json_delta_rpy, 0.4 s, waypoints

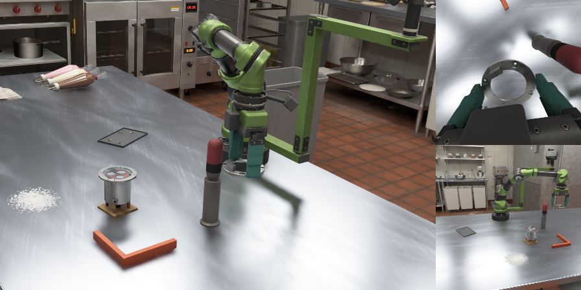R 325 397 199, 1 0 -100, -29 -96 0, 89. Camera 1037 1230 657, -57 -74 -36, -81 59 6

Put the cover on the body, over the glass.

{"arm": {"position": {"x": 14.2, "y": -36.2, "z": 82.1}, "rotation": {"roll": -0.4, "pitch": 0.0, "yaw": 25.4}, "grip": 0.84}}
